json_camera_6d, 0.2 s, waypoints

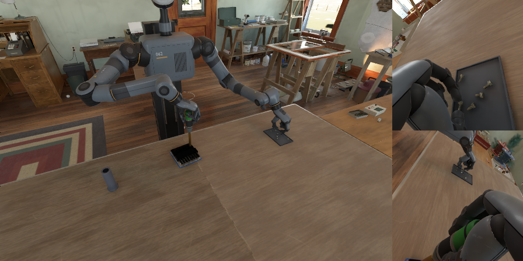R -29 -53 952, 3 79 62, 99 -11 10, 26, tips 17 18 124, 25 60 125, 6 61 124, -14 42 56. L 496 0 1145, 1 80 59, -75 -38 53, 5, tips 17 -32 108, 25 -61 109, 6 -44 75, -13 -41 67. Base. Camera 722, -2 -80 -60
{"right": {"position": [-0.029, -0.053, 0.952], "rotation": [-0.148, -0.606, 0.782, 0.989, -0.113, 0.100], "gripper": 0.026, "thumb": [0.017, 0.018, 0.124], "index": [0.025, 0.060, 0.125], "middle": [0.006, 0.061, 0.124], "ring": [-0.014, 0.042, 0.056]}, "left": {"position": [0.496, 0.000, 1.145], "rotation": [-0.658, 0.455, -0.601, -0.753, -0.383, 0.534], "gripper": 0.005, "thumb": [0.017, -0.032, 0.108], "index": [0.025, -0.061, 0.109], "middle": [0.006, -0.044, 0.075], "ring": [-0.013, -0.041, 0.067]}, "base": [0.000, 0.000, 0.000]}

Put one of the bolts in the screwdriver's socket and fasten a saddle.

{"right": {"position": [-0.029, -0.049, 0.954], "rotation": [-0.148, -0.607, 0.781, 0.989, -0.112, 0.100], "gripper": 0.011, "thumb": [0.020, 0.047, 0.116], "index": [0.025, 0.047, 0.120], "middle": [0.006, 0.045, 0.116], "ring": [-0.013, 0.042, 0.056]}, "left": {"position": [0.496, 0.000, 1.145], "rotation": [-0.658, 0.455, -0.601, -0.753, -0.384, 0.534], "gripper": 0.005, "thumb": [0.017, -0.032, 0.108], "index": [0.025, -0.061, 0.109], "middle": [0.006, -0.044, 0.075], "ring": [-0.013, -0.041, 0.067]}, "base": [0.000, 0.000, 0.000]}
